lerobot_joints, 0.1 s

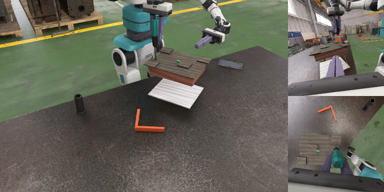R joints 125 56 -112 118 -70 88 132, 386 -245 304, 1 0 -100, -96 -26 -1, 27. L joints 35 47 -56 92 -38 53 -96, 430 41 185, 0 -99 -14, -100 0 -1, 2. Torso joints 396. Base. Camera 1202 -1064 802, -60 54 -59, 67 74 0
{"right_j1.pos": 125.4, "right_j2.pos": 56.2, "right_j3.pos": -112.0, "right_j4.pos": 117.7, "right_j5.pos": -69.7, "right_j6.pos": 88.2, "right_j7.pos": 132.3, "right_grip.pos": 21, "left_j1.pos": 34.5, "left_j2.pos": 47.2, "left_j3.pos": -56.2, "left_j4.pos": 91.8, "left_j5.pos": -38.0, "left_j6.pos": 52.6, "left_j7.pos": -96.3, "left_grip.pos": 1, "t1.pos": 396.4, "forward.pos": 0.0, "left.pos": 0.0, "turn_left.pos": 0.0}

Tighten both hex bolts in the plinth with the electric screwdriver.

{"right_j1.pos": 125.5, "right_j2.pos": 56.1, "right_j3.pos": -111.8, "right_j4.pos": 117.2, "right_j5.pos": -69.1, "right_j6.pos": 88.8, "right_j7.pos": 132.2, "right_grip.pos": 0, "left_j1.pos": 34.6, "left_j2.pos": 47.2, "left_j3.pos": -56.2, "left_j4.pos": 91.9, "left_j5.pos": -38.0, "left_j6.pos": 52.6, "left_j7.pos": -96.3, "left_grip.pos": 0, "t1.pos": 396.2, "forward.pos": 0.1, "left.pos": 0.0, "turn_left.pos": 0.0}
